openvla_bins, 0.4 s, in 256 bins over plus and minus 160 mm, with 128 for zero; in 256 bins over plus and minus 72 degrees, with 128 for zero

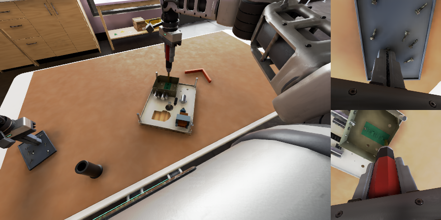R 19 -258 565, 0 60 80, -50 -69 52, 31. L -550 136 489, 0 59 81, -80 48 -35, 2. Base. Head -25 54. Camera 1250, 0 -59 -81

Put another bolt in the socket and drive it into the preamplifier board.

128 128 128 128 128 128 1 128 128 128 128 128 128 1 128 128 128 128 128
